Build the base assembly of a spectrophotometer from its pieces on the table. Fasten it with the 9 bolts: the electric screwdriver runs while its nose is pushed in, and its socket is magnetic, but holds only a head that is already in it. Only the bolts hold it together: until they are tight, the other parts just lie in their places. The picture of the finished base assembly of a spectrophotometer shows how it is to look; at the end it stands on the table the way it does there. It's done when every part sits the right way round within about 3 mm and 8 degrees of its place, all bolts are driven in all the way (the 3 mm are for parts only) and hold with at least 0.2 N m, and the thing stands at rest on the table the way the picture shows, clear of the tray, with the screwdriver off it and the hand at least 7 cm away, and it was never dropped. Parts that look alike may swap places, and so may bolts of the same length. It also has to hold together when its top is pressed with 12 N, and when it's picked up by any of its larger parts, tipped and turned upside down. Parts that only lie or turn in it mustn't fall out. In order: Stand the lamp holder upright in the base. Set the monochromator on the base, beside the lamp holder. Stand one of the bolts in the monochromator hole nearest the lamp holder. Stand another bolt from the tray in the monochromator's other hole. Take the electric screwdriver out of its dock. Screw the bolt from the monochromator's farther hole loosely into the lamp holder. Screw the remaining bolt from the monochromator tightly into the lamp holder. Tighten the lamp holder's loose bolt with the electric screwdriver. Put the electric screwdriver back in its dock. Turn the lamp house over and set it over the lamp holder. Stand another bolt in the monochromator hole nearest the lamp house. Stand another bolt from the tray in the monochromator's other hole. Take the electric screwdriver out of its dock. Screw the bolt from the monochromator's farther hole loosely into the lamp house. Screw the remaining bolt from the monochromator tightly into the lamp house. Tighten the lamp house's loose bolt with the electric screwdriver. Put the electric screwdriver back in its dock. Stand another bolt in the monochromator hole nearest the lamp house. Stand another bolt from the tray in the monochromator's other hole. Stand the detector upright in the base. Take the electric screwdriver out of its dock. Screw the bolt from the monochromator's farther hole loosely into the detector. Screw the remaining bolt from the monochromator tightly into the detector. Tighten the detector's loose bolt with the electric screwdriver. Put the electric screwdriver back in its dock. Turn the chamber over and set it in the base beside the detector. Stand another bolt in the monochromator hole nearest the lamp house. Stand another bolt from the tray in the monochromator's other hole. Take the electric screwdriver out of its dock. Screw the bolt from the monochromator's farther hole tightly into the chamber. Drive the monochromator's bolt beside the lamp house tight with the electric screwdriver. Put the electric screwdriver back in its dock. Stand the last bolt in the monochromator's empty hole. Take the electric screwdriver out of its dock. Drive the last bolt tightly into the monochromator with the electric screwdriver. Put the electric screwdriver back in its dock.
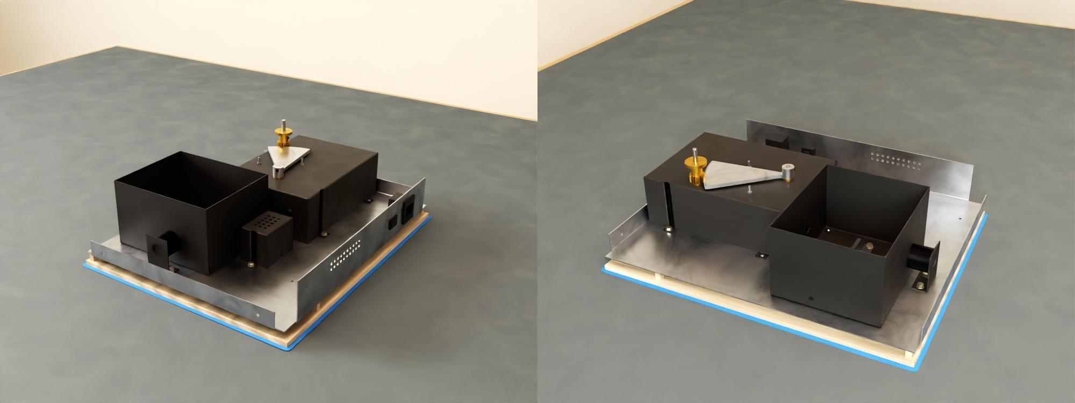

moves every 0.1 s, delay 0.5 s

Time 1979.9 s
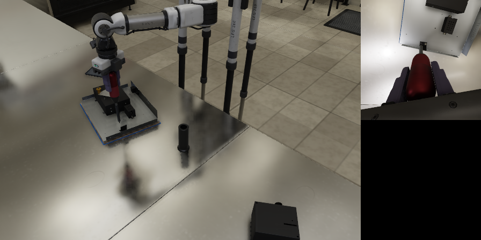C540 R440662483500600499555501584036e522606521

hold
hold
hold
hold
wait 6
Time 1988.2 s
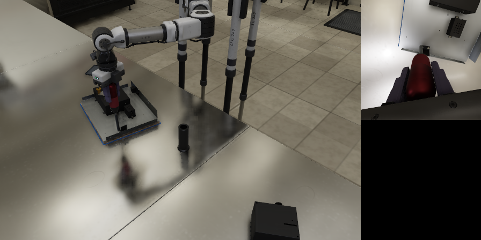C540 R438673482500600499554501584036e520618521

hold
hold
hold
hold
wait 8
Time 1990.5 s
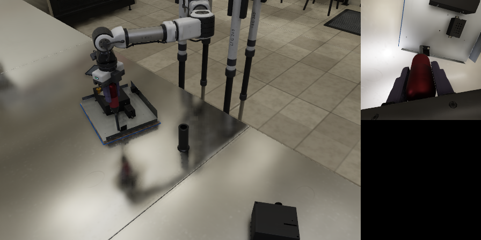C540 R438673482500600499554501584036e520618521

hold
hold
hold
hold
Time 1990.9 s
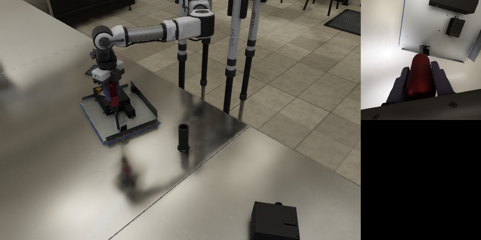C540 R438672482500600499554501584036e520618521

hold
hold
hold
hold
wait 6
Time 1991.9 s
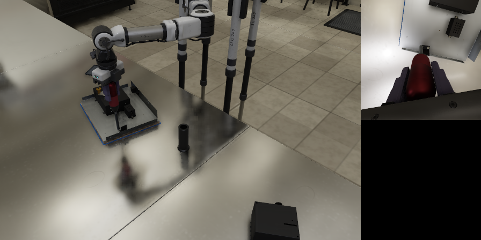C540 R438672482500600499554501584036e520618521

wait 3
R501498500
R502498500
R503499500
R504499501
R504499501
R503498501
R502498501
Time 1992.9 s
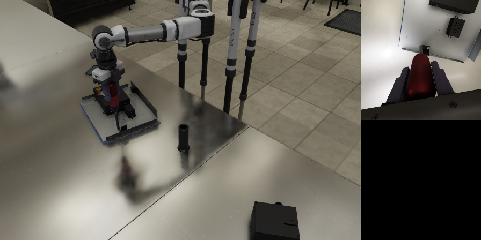C540 R438672482500600499554501584036e520618521

hold
hold
hold
hold
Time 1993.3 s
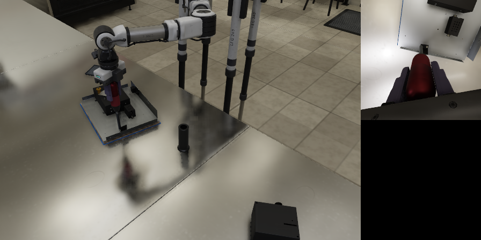C540 R439672482500600499554501584036e522618521

hold
hold
hold
hold
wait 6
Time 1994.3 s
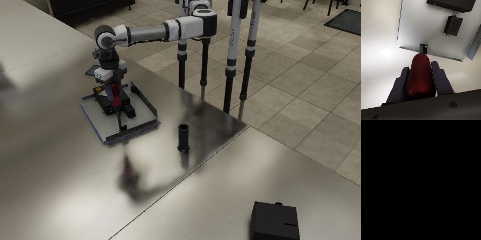C540 R440672482500600499554501584036e522617521

R500498501
R499498502499500499500
hold
hold
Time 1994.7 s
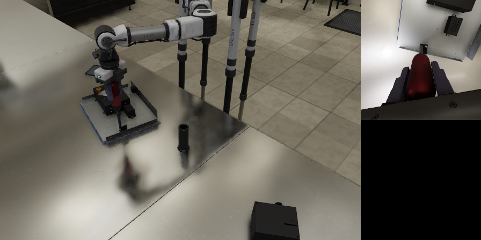C540 R440672482500600499554501584036e522617521

hold
hold
hold
hold
hold
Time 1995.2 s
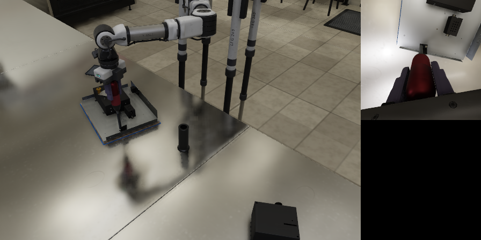C540 R440672483501600498554501584036e522617521

hold
hold
hold
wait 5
R501498501500500501500
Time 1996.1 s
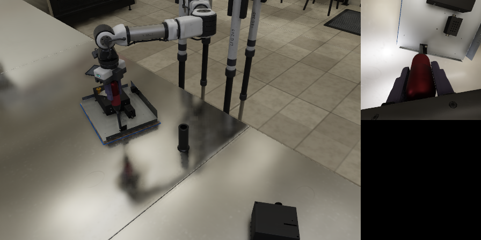C540 R440672483501600498554501584036e522617521

hold
hold
R499499500
hold
hold
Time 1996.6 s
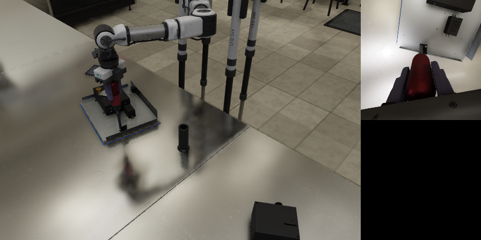C540 R440672483500600498554501584036e522617521

hold
hold
hold
hold
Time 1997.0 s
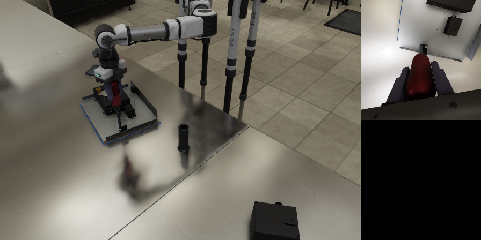C540 R440671483500600498554502584036e523617521

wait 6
R499498499501500499500
hold
hold
hold
hold
hold
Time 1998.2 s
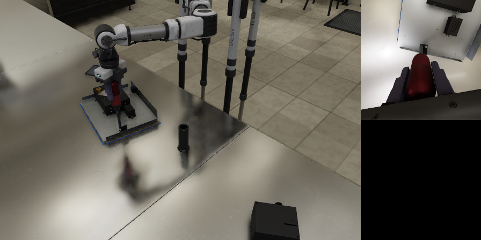C540 R440671483500600498554502584036e523617521

hold
hold
hold
hold
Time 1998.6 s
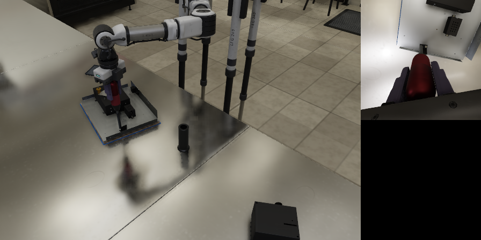C540 R440671483501600499554500584036e521617521

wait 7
R500499499
hold
hold
hold
hold
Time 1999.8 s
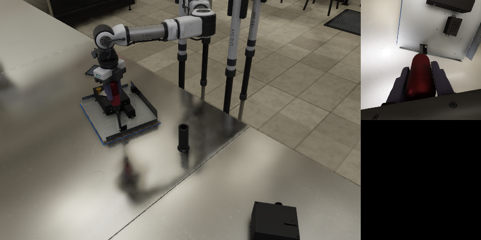C540 R440671483501600499554500584036e521617521

hold
hold
hold
hold
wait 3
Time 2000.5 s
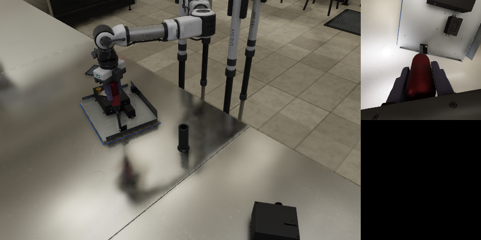C540 R440671482501600499554500584036e521617521

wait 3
R501499500
R501502500
R500505500
R500506500e500509500
R500506501
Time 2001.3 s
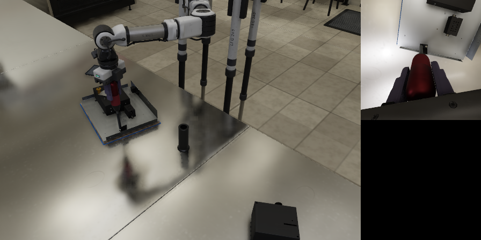C540 R440671482501600499554500584036e521617521

R500504500
R500499500
hold
hold
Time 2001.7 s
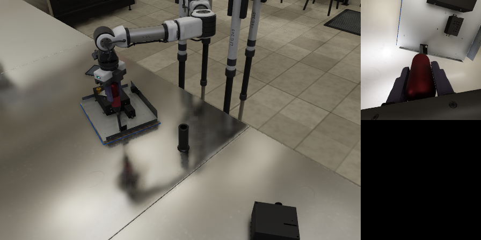C540 R440673482501600499554501584036e521618521

hold
hold
hold
hold
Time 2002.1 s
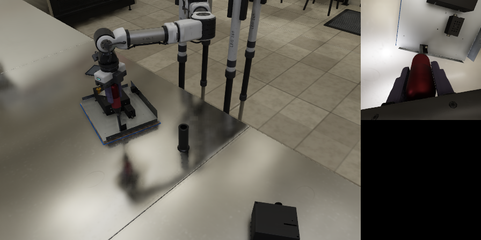C540 R440674482501600499554500584036e521620521

hold
hold
hold
hold
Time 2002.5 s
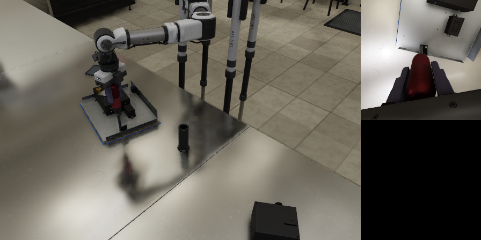C540 R440674482501600499554500584036e521620521

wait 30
R500499501
hold
R500499501
R499499501
hold
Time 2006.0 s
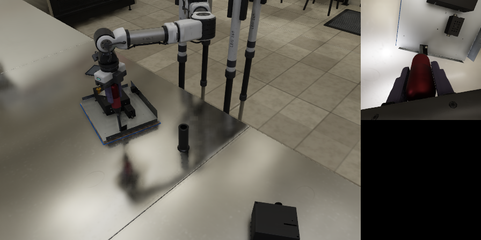C540 R440674482501600499554500584036e521620521

R499499500
hold
hold
R500499500
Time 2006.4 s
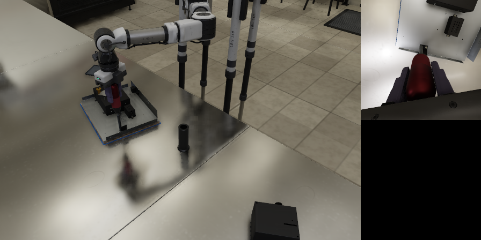C540 R440674483501600499554501584036e522620521

hold
hold
R501499500
hold
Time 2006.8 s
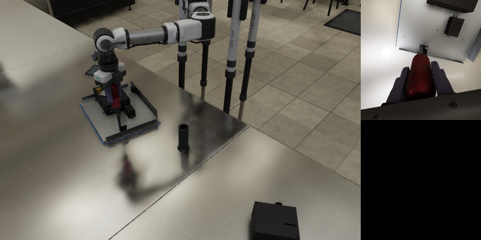C540 R439674483501600499554500584036e521620521

R500499500
hold
R499499500
hold
R500499500
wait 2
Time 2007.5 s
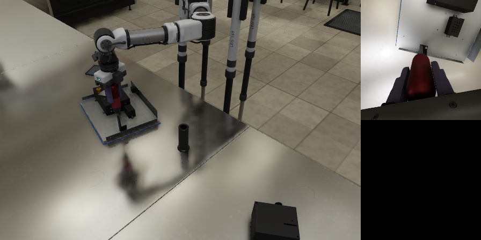C540 R440674483500600499554500584036e521620521

hold
hold
hold
hold
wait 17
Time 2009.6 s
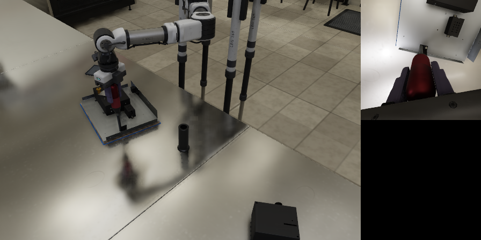C540 R439674483501600499554500584036e521620521

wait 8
R500501500
R500504500
R500505500
hold
hold
hold
hold
hold
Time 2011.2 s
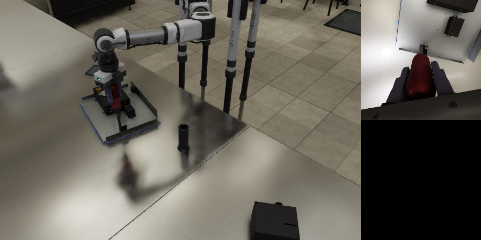C540 R439675483501600499554500584036e521620521

hold
hold
hold
hold
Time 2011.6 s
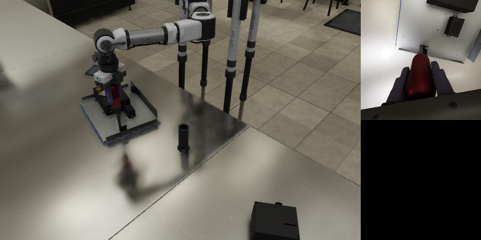C540 R439675483501600499554500584036e521620521

hold
hold
hold
hold
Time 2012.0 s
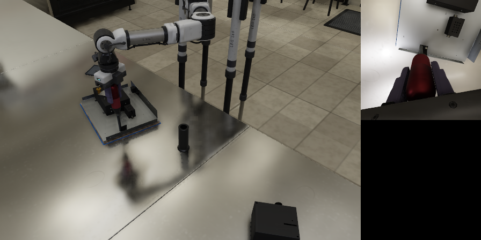C540 R439675483501600499554500584036e521620521

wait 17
R500504500
hold
R500504499
hold
hold
hold
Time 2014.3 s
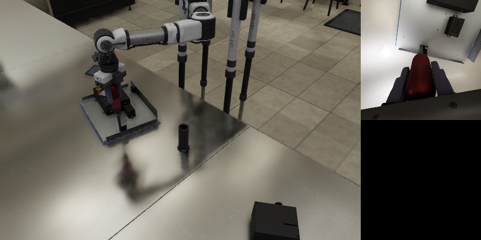C540 R439675483501600499554500584036e521620521

hold
hold
hold
hold
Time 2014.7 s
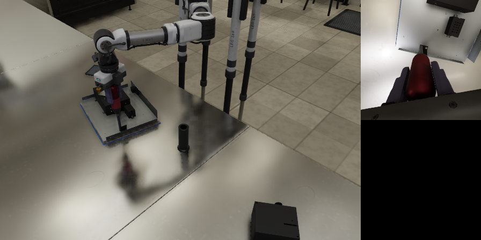C540 R439675483501600499554500584036e521621521

hold
hold
hold
R500503500
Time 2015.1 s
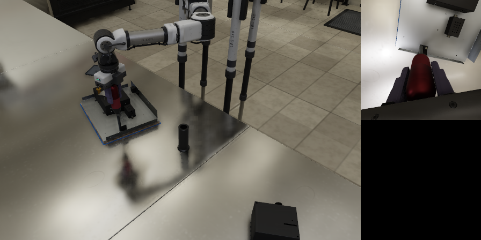C540 R439675483501600499554500584036e521621521

hold
hold
hold
hold
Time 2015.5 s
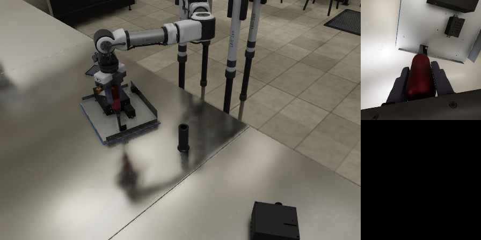C540 R439675483501600499554500584036e521621521

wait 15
R501504500
hold
hold
hold
hold
R500504499
hold
R500504500
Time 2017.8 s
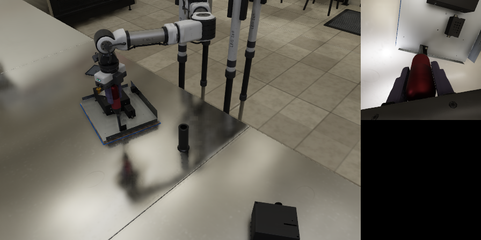C540 R440675483500600499554501584036e521621521

hold
hold
hold
hold
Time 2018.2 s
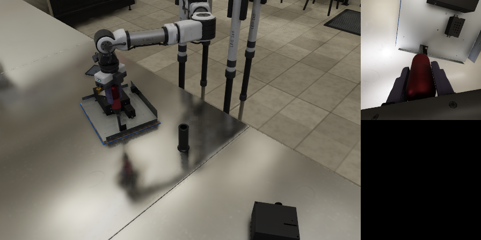C540 R440676483500600499554500584036e521621521

hold
R500499500
hold
hold
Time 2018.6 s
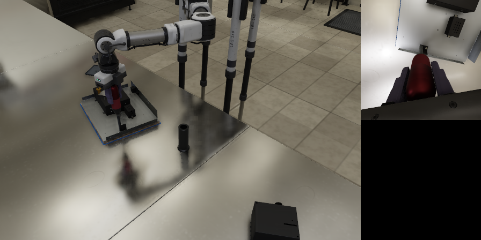C540 R440676483501600499554500584036e521621521

R500501500
hold
hold
hold
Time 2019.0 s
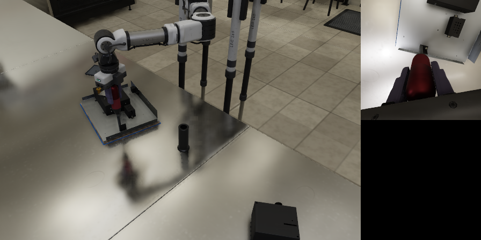C540 R440676483500600499554500584036e521621521

R500499500
R500498500
hold
hold
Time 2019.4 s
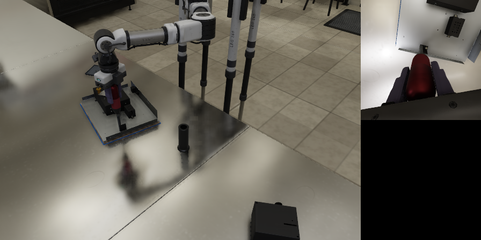C540 R439675483501600499554500584036e521621521

hold
hold
hold
hold
hold
hold
hold
R500499500
hold
hold
hold
hold
hold
hold
hold
hold
hold
hold
hold
hold
hold
hold
hold
hold
hold
hold
hold
hold
hold
hold
hold
hold
hold
R500500500
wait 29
R500499500
R500493500
R500484500e500486500
R500475500e500476500
R500473500e500473499
R500476500e500476499
R500482500
R500490500e500490499
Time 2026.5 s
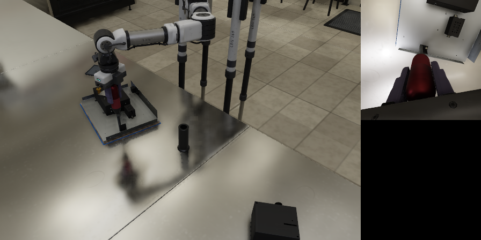C540 R439675483501600499554500584036e521620521

R500496500
hold
hold
hold
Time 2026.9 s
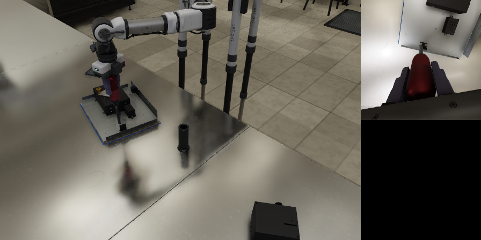C540 R439664483501600499554500584036e521610521

hold
hold
hold
hold
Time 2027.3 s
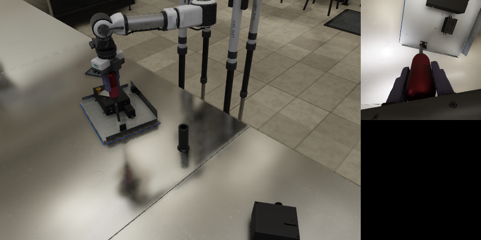C540 R439662483501600499554500584036e521607521

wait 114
R501498501
R501498502
R503499503
R507502505
R509504505
R509505504
R506504503
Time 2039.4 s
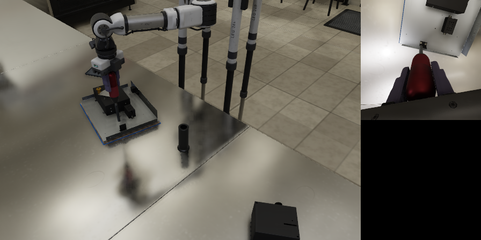C540 R440662483501600499554500584036e521607521

hold
hold
hold
hold
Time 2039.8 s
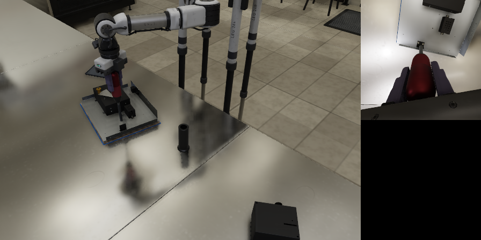C540 R442663485500600499554501584036e525608521

R501499500
hold
hold
hold
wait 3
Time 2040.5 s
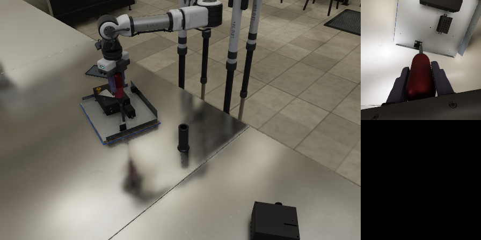C540 R444664485501600499554500584036e527608521

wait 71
R499499500
hold
R499499499
hold
hold
hold
hold
hold
hold
